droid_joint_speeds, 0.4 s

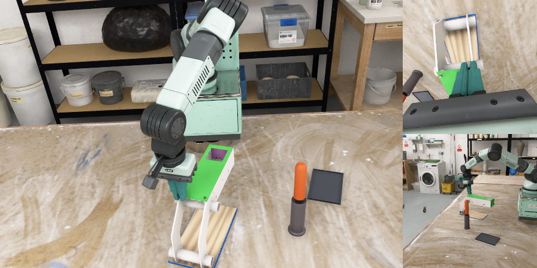R joints -25 57 -46 83 42 67 165, 532 -41 953, -15 4 -99, -26 -96 0, 5. Camera 1247 88 1579, -84 -8 -54, -4 100 -8

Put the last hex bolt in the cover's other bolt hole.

[0.00, -0.01, 0.00, 0.00, 0.00, 0.00, 0.00, 0.79]
